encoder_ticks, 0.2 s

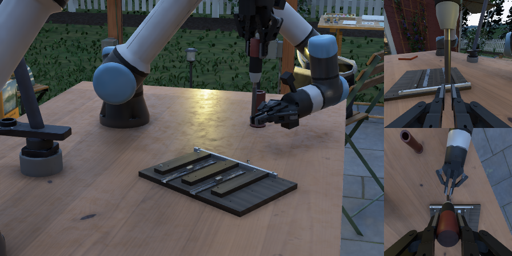R joints 46 38 48 86 90 -14, 482 216 1045, 0 0 -100, 87 -50 0, 31. L joints -13 39 93 51 53 5, 496 234 859, -64 -76 -12, -76 65 0, 11. Camera 687 -1263 1324, -23 92 -31, 97 24 0
2575,2479,2597,3025,3071,1889,31,1902,2497,3105,2632,2654,2108,11

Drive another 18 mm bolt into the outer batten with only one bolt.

2575,2481,2576,3006,3071,1889,10,1902,2497,3105,2632,2654,2108,11
